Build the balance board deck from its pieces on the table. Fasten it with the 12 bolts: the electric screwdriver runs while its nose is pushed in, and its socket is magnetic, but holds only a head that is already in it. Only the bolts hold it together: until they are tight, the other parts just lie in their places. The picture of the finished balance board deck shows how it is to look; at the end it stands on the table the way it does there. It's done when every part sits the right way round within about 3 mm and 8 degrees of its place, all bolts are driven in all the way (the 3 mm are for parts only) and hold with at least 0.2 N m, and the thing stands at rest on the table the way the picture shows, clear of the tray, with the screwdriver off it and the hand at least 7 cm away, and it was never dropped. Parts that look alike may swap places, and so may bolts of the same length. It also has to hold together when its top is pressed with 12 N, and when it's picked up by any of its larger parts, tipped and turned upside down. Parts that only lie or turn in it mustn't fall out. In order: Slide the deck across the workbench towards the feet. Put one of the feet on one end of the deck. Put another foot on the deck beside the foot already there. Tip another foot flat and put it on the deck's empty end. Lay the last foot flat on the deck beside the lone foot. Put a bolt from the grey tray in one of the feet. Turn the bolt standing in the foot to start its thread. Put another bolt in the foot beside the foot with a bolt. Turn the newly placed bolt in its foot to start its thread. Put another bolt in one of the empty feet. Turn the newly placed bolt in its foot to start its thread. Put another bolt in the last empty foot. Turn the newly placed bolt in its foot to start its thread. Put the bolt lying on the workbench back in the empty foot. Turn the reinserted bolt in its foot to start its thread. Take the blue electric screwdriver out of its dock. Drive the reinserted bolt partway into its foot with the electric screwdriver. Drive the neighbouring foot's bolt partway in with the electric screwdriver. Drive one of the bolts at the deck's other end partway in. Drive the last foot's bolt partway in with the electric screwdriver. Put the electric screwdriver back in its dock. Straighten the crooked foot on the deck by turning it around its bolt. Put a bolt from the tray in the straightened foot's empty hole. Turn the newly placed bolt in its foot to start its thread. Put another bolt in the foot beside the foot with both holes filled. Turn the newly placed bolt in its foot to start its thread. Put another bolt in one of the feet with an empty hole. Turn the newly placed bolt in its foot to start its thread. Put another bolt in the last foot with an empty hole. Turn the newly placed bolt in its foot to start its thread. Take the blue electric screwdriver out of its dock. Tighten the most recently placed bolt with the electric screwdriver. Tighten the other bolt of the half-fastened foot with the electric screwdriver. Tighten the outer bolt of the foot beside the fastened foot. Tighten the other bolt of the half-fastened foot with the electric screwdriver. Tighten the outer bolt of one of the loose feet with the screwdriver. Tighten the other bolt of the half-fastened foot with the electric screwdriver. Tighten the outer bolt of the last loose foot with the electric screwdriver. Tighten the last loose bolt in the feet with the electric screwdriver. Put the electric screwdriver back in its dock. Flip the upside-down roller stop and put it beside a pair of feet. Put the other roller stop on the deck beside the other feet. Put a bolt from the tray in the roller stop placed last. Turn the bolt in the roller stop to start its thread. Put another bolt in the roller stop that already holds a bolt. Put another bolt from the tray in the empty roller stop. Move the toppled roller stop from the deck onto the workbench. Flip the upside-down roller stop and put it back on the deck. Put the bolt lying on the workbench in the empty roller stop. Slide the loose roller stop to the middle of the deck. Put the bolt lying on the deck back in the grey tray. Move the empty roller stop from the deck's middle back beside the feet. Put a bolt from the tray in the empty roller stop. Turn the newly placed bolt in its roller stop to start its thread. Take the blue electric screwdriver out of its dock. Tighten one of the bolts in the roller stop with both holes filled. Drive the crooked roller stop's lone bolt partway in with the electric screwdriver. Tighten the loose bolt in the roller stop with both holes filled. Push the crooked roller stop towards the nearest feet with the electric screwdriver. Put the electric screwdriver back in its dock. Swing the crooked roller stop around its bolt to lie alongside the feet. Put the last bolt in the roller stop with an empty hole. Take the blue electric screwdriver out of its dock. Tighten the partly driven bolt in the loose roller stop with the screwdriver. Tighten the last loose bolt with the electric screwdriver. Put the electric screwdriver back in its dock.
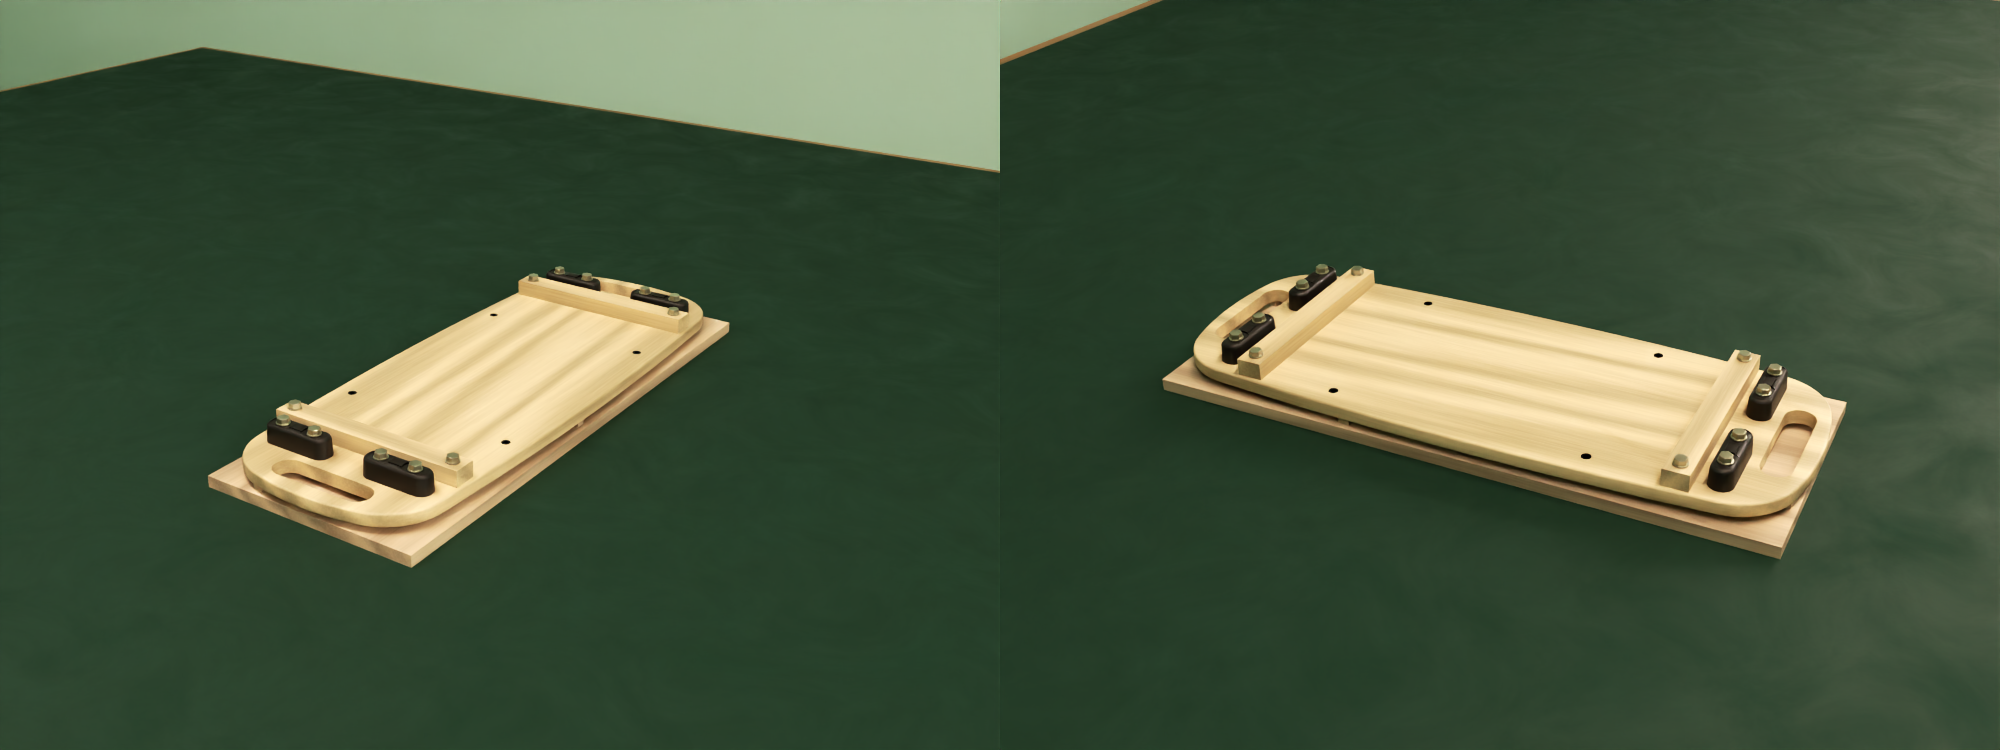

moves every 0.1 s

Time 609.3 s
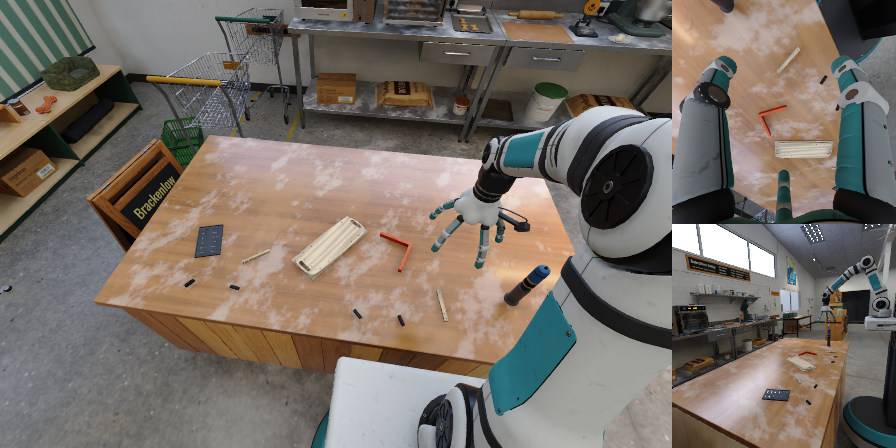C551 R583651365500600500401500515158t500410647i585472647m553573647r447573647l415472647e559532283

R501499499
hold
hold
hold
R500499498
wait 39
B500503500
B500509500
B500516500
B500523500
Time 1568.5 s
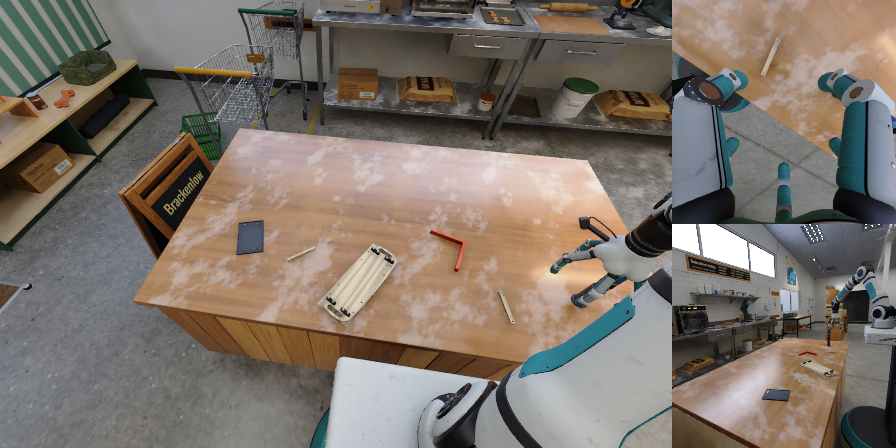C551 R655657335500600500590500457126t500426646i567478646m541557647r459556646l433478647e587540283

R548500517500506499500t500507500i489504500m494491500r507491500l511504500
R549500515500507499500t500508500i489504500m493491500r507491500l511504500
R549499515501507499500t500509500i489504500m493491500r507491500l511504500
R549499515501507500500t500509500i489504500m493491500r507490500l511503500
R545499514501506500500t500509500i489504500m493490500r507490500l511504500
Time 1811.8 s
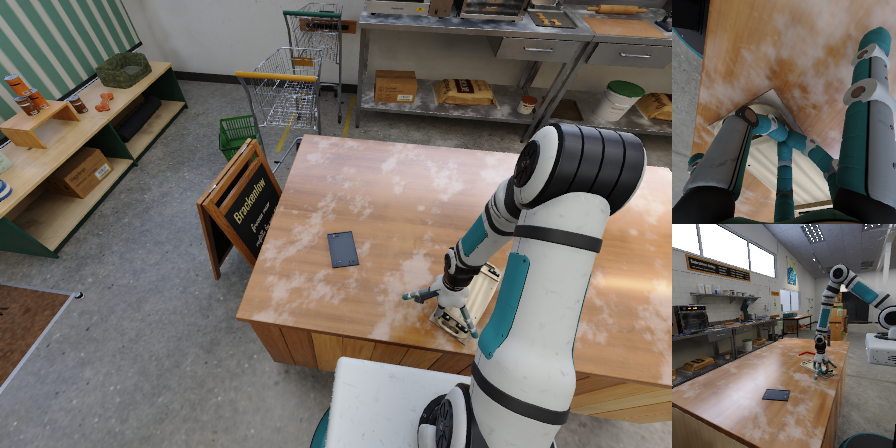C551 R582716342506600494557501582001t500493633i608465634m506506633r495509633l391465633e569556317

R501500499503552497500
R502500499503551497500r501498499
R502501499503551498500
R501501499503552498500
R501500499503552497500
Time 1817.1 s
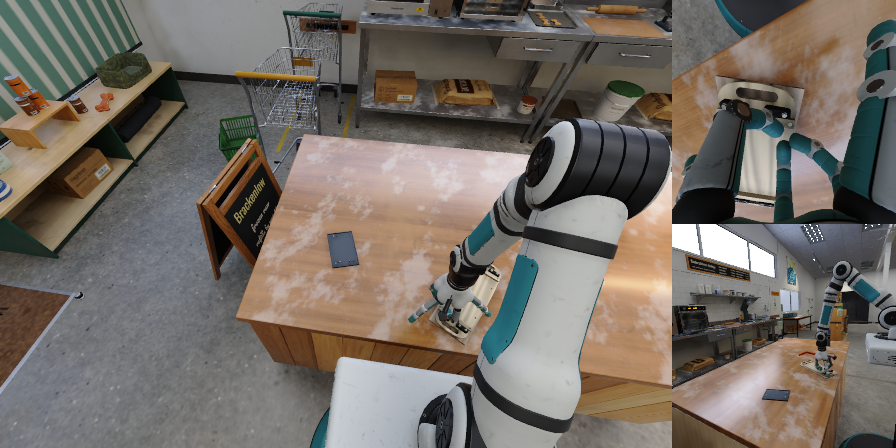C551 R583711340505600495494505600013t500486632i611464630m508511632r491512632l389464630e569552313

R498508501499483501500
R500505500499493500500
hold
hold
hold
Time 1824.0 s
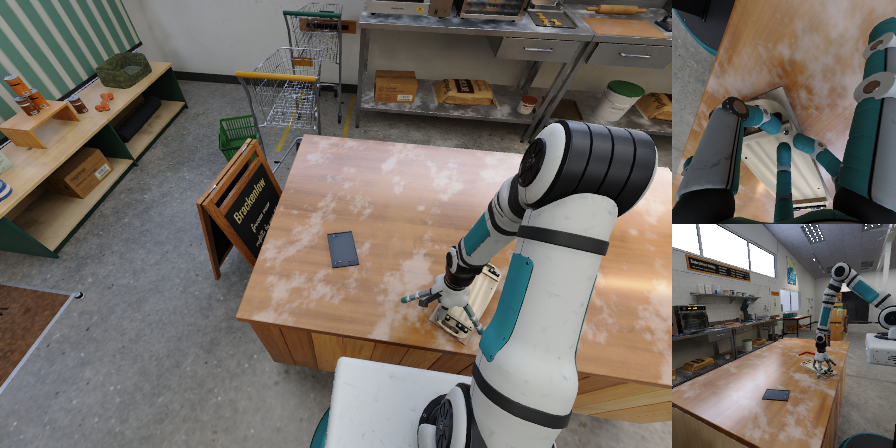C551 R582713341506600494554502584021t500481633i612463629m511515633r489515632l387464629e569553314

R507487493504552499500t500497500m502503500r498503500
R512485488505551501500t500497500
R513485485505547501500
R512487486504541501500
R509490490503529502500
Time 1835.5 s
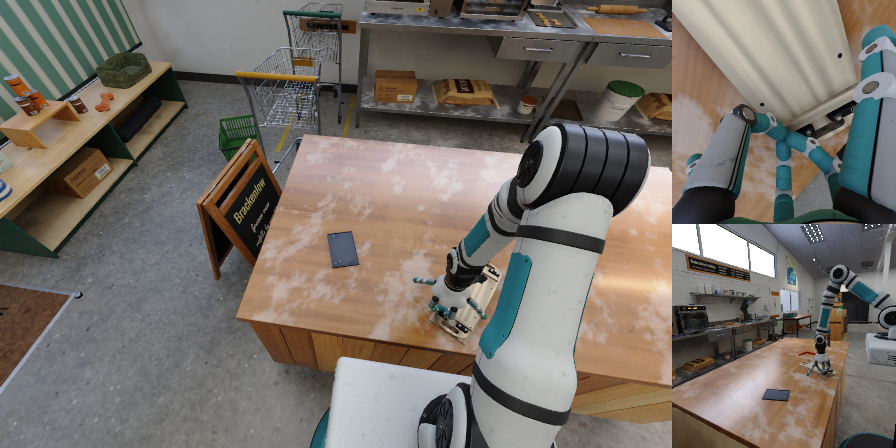C551 R583716341505600494434499425002t500491632i609465633m506507633r495507632l390464632e570556316

R500501499503551497500
R499500499503551497500
R499499499503552497500
R499500499502553497500
R500500499502553497500
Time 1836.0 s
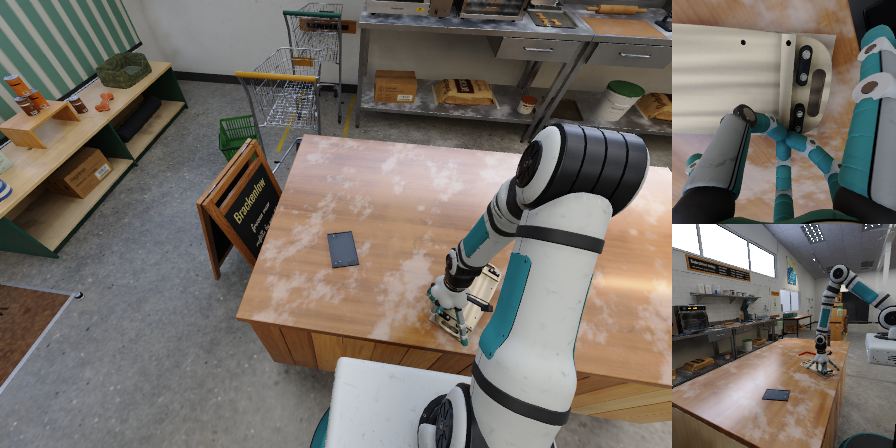C551 R582716341505600494401506512001t500491632i608465633m506507633r495507632l390464632e570556317

R500500499503553497500
R500499499503553497500
R500499499503553497500
R500499500503553497500
R500500500503553497500
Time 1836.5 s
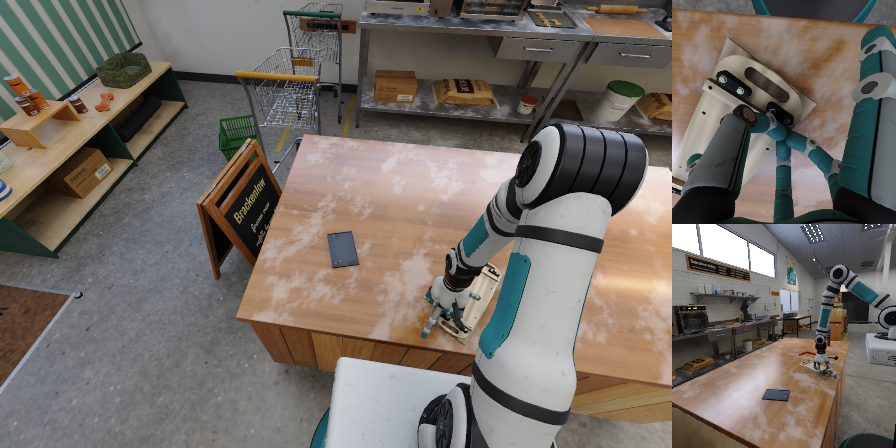C551 R582716341505600494457507590001t500491632i608465633m506507633r495507632l390464632e570556317

R500500500502553497500
R500500500502553497500
R500499500503553497500
R500499500503553496500
R500499499503553497500
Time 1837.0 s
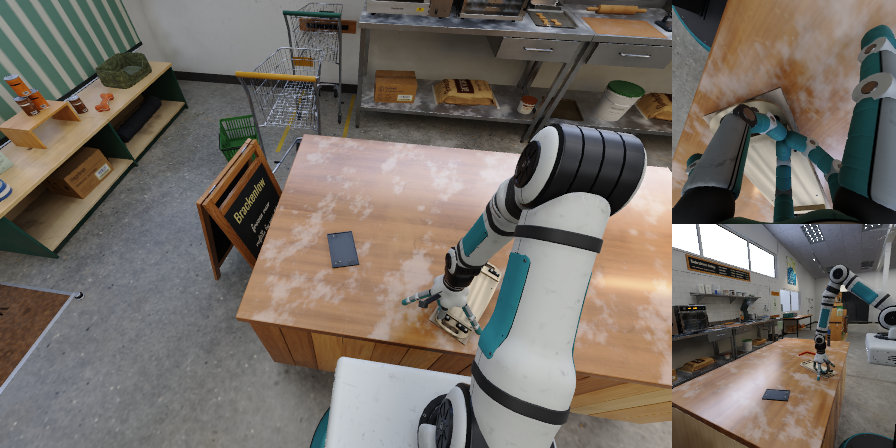C551 R582716342505600494552503585001t500491632i608465633m506507633r495507632l390464632e570556317

R500500499503553497500
R501500499503553497500
R500500499503553497500
R500499499503553497500
R501499499503553497500
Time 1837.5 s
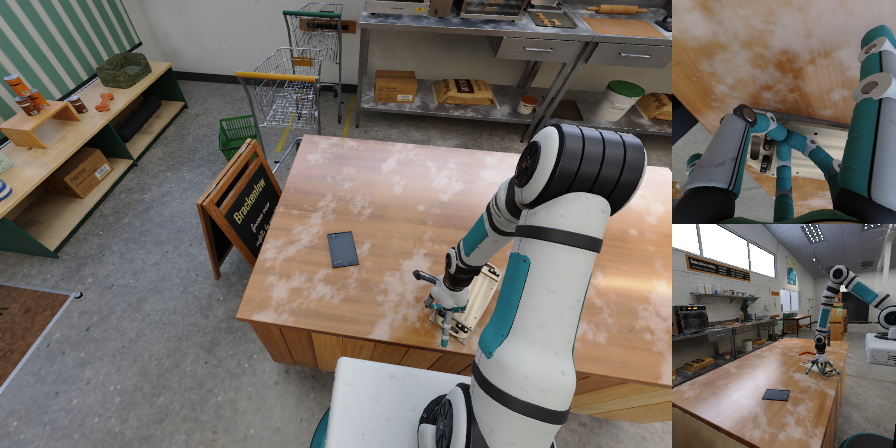C551 R582716342505600494600495503002t500491632i608465633m506507633r494507632l390464632e570556317

R501499499503553497500
R501500499503553497500
R501499500503553496500
R501499499502553496500
R501500499503550497500
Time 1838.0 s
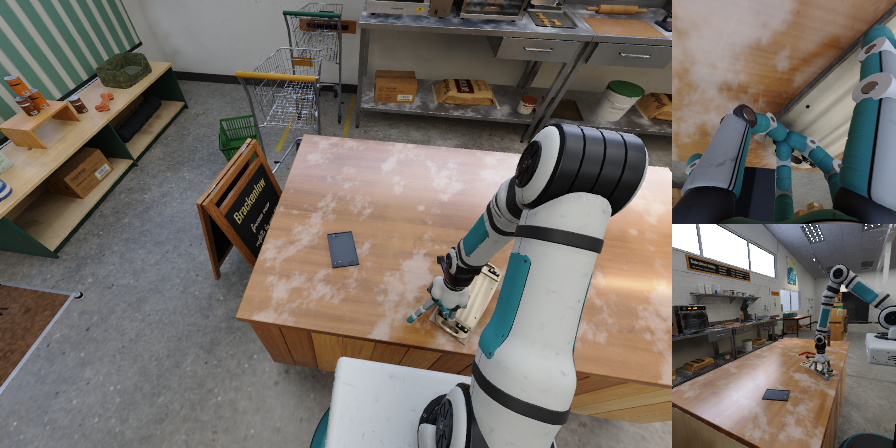C551 R582716342505600494556492418001t500491632i608465633m506507633r495507632l390464632e570556317

R501499499502533498500t500498500i501500499m500502500r499501500l499500499
R500498499501511499500t500493500i503499498m503506500r496505500l498500498
R500498500499487501500t500490500i504499496m505508500r495508500
R500496499498470502500m505507500r495507501l496499496
R500491499498460503500l496499496
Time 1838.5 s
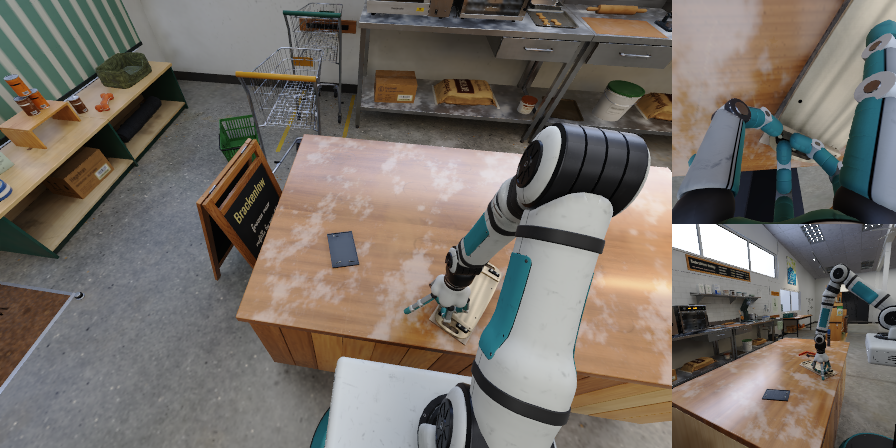C551 R582715342505600494550492413017t500483632i611464630m510513632r491513632l391465633e570555316

R500487498498456503500t500499501
R504485494500460503500t500497500m502503500r498503500l498499497
R509484489501465504500t500497500m502503500r498503500
R512484486502468504500t500497500i500500501
R513484483502471504500l498499498
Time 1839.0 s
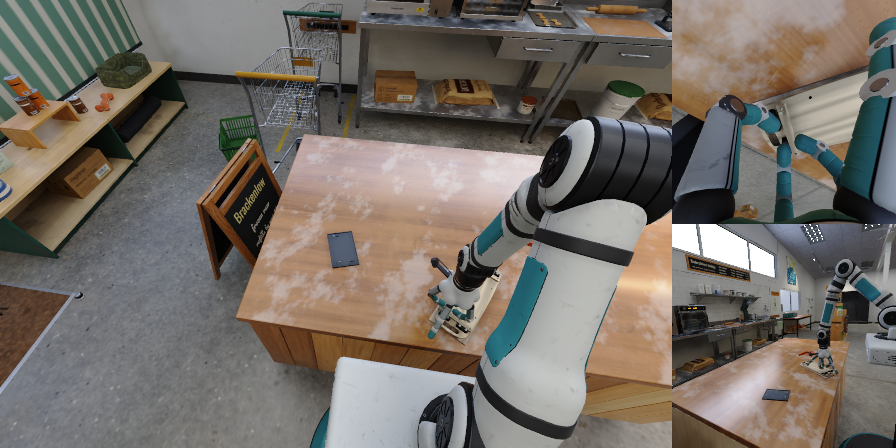C551 R585708339503600497592496462026t500479632i612464629m512517632r488517633l392465633e571549308

R511487484502476503500i500500501l495498496
R508491490502484502500
R504495495501491501500l496499496
Ri501500499
hold
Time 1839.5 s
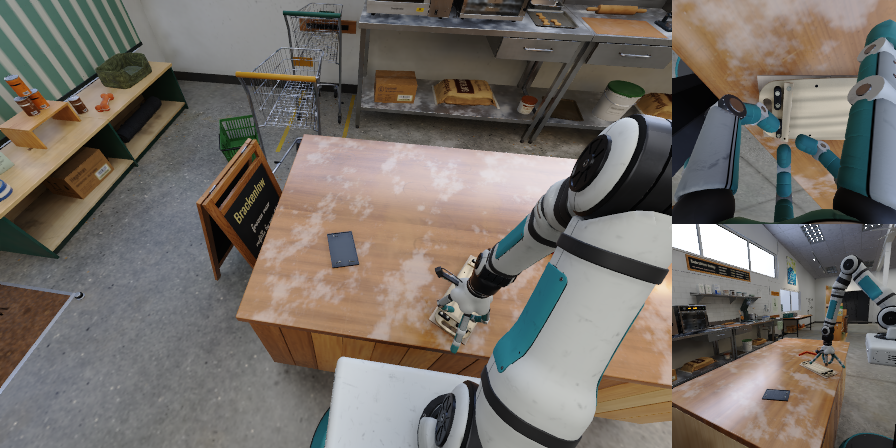C551 R589703334500600500600500493027t500478633i611464631m513518632r487518633l388464630e574545302

hold
Ri502499498
hold
hold
hold
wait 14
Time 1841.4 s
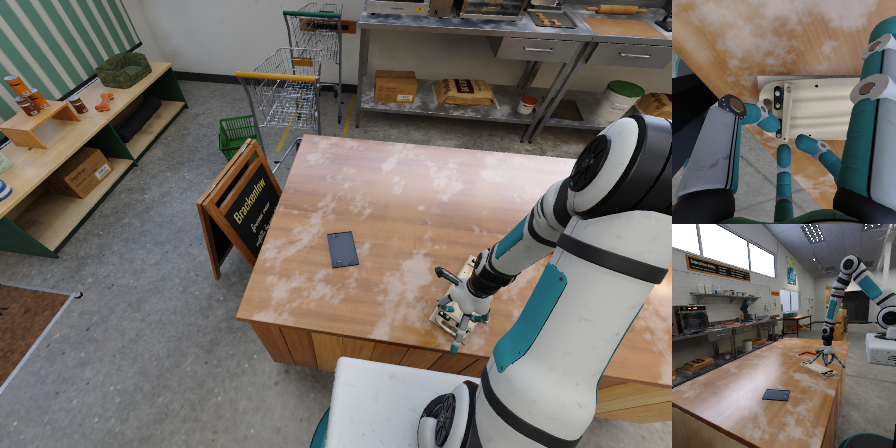C551 R589703334500600500600500493027t500478633i613463629m513518632r487518633l388464629e573545302

R500500499500496500500t500502500m499499500r501499500
R499501500500478500500t500505500m497496500r503496500
R497503502499458499500
R497504504499449499500t500502500m499498500r501498500
R497504504499448500500t500505497i499501501m497496497r503496497l502500502
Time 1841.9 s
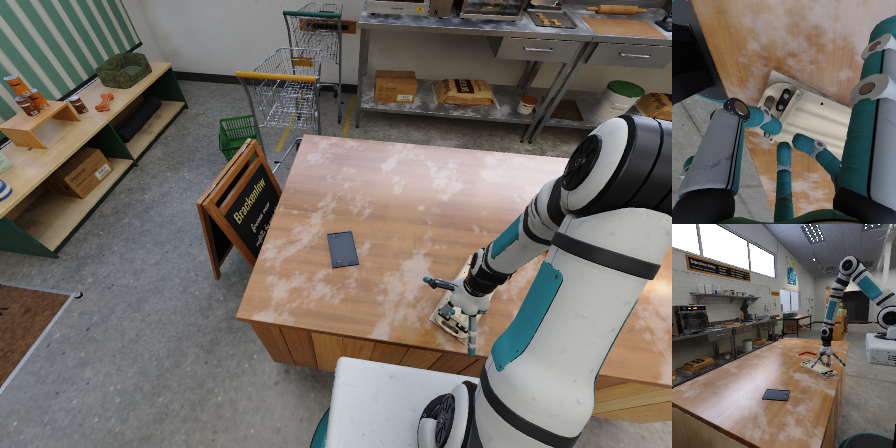C551 R588705335501600499594499535019t500482633i613463629m511515633r490514633l388464629e573546304

R497504503498448500500t500510493i496501504m494492494r506492494l505501504
R497504503498447500500t500513490i493502506m492490491r508489491l506502505
R497504503498447500500t500509494i492502507m494493494r506492494l506502505
R497505503498448501500t500493506i504499497m503505504r497505504l496499496
R497505504498448501500m503507506
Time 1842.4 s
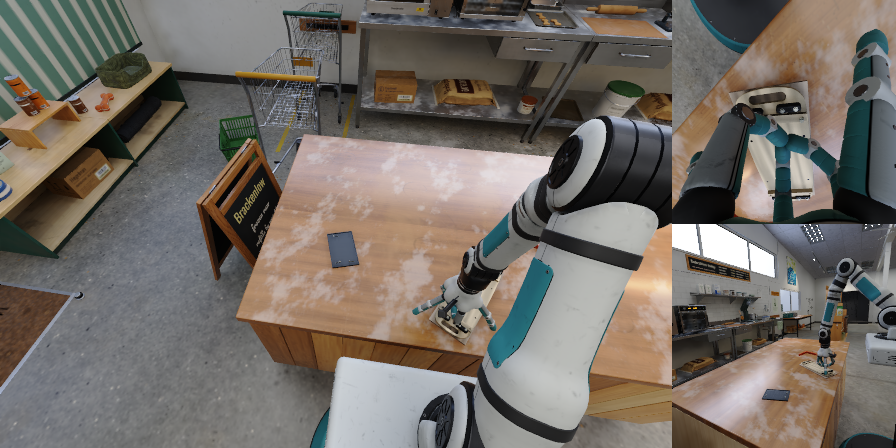C551 R586708337502600497513503599001t500493626i606465635m507507627r494507628l393465634e572549308

R497504504498448501500l494498495
R496504503498447501500
R496504503497447501500
R497504503497448501500
R498504504497448502500
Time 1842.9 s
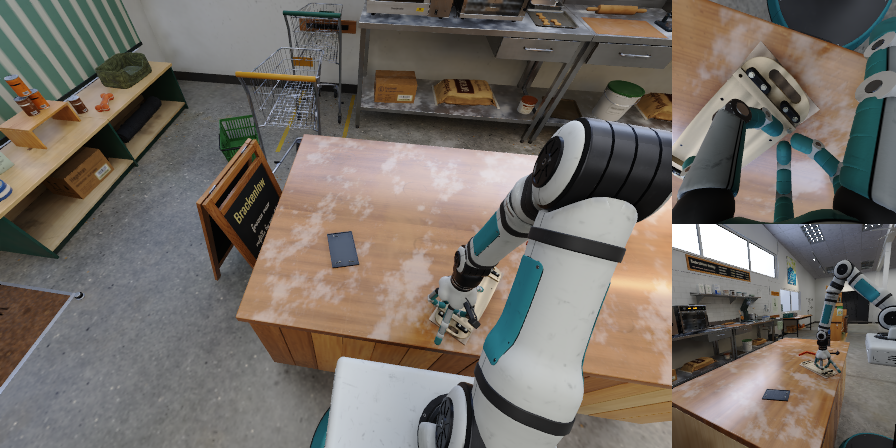C551 R584710339504600495431506572015t500484632i613464629m509513632r491513632l387463629e570551311

R497504503497448502500
R497505502497451502500
R497506502498465502500
R498507501499480501500
R500504500
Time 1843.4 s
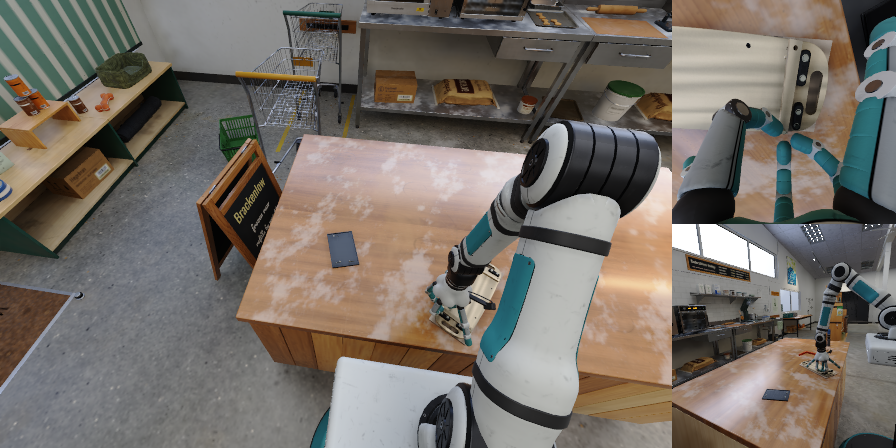C551 R583713341505600494400505500016t500484632i613464629m509513632r491513632l387463629e570554315

R500501500500498500500
hold
hold
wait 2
R501501499
R501503499
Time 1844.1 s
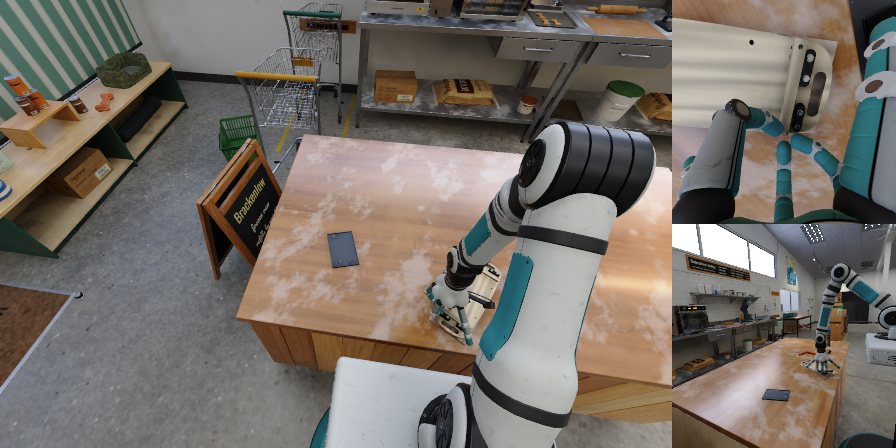C551 R583714341506600494400505496016t500484632i613464629m509513632r491513632l387463629e570555315

R500504498
R500503498
hold
R501500499
Rt500501500m499499500r501499500
Rt500505500m497496500r503496500
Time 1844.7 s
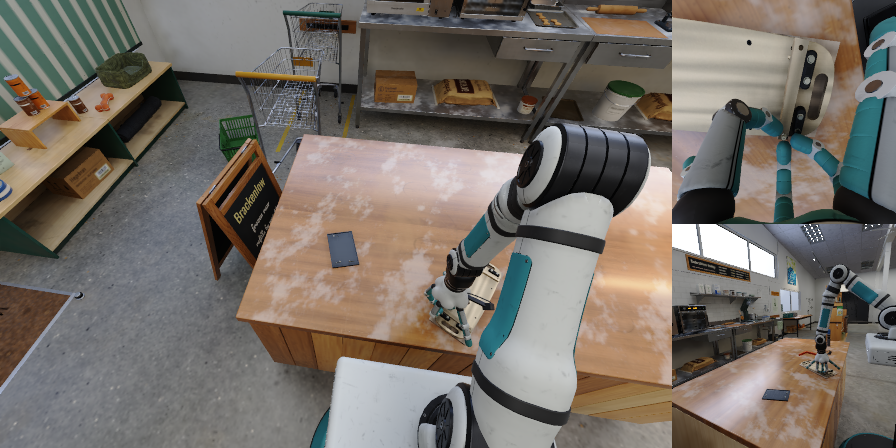C551 R583716341506600494400505496015t500484632i613464629m509513632r491513632l387463629e570556316

hold
Rt500505500m497496500r503496500
Rt500505500m497495500r503496500
Rt500505500r503496500
Rt500505500m497495500r500501500
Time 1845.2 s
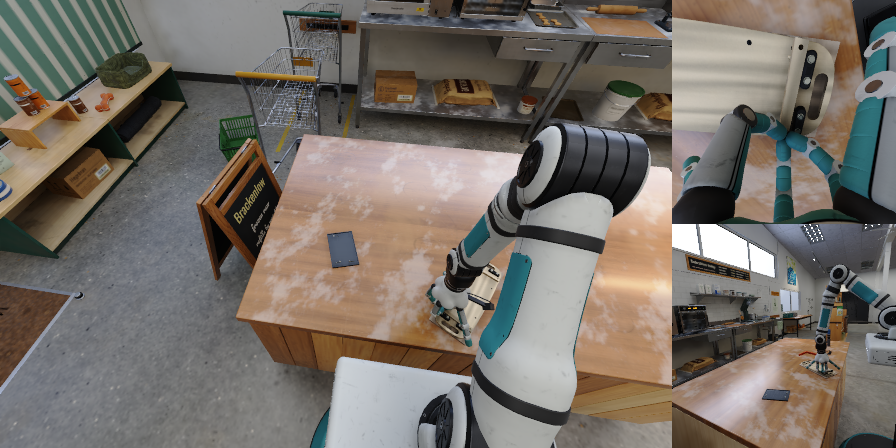C551 R583716341506600494400505496003t500492633i613464629m506508634r494508633l387463629e570556316

R500500499t500500499i499500501m499499498r501499499l501500501
Ri498501502l503501502
Ri497501503
Ri497501503r501499499l502501502
Ri497501502l502501502
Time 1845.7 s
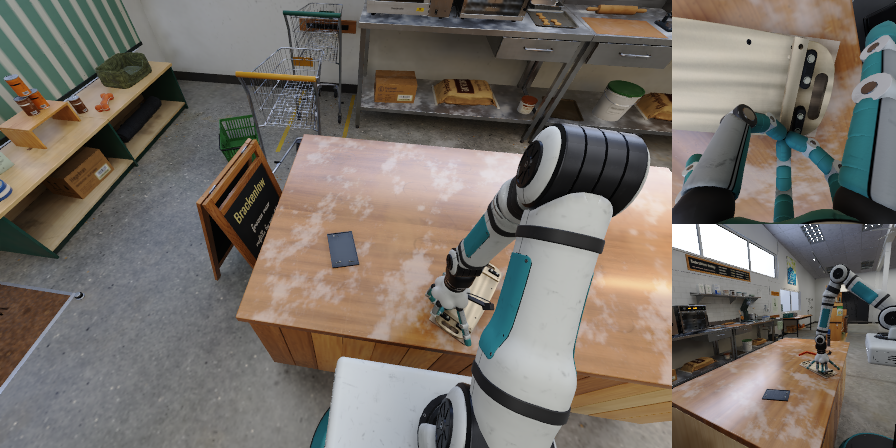C551 R583716341506600494400505496003t500491632i611464631m506508633r494508633l390464631e570556316

Ri498500501
hold
hold
hold
Ri500500501
R500499500
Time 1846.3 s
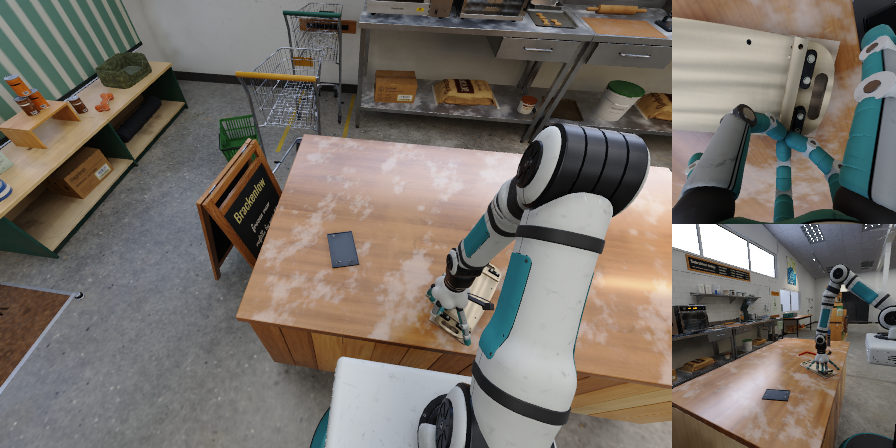C551 R583716341506600494400505496003t500491632i609464632m506508633r494508632l392465633e570556316

R500499501501502500500
R500500500502519499500t500501499
R500500499502539498500i501500499
R500500499502549497500
R500500499503551497500
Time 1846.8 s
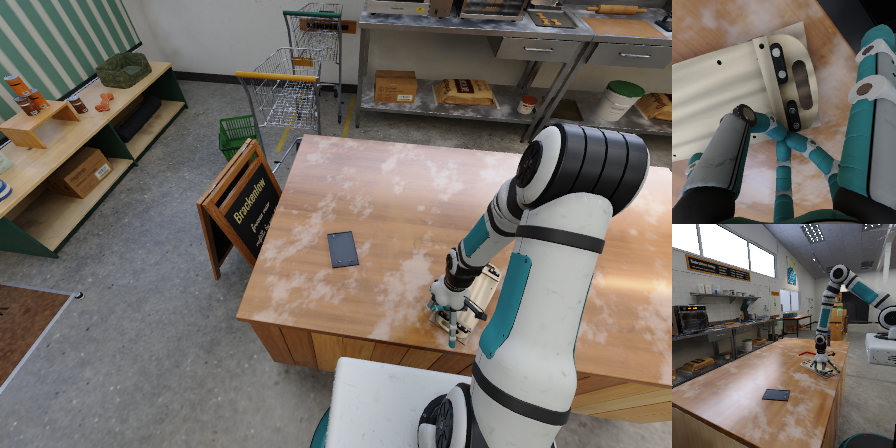C551 R582716341506600494410508542003t500491632i609464633m506508633r494508632l391465633e570556317

R500500499503551497500i499500500
R501500499503551497500m499500500
R501500499503552497500
R500500499503552497500
R500500499503552497500r500499500
